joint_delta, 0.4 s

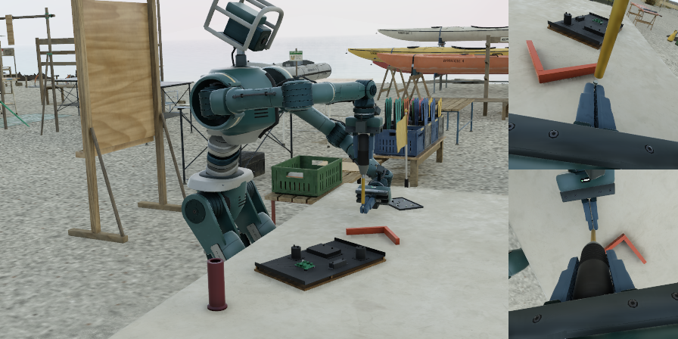R joints 96 13 -93 86 -84 88 -21, 464 0 998, -1 0 -100, 100 5 -1, 36. L joints 47 32 -78 70 -33 49 -106, 464 11 813, -4 -96 -28, -100 4 -1, 2. Torso joints 405. Base. Camera 1062 -1982 1379, -44 88 -20, 90 44 -3

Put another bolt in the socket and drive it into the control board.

R501500501500501501500464 L506510499520497493512498 B500500500
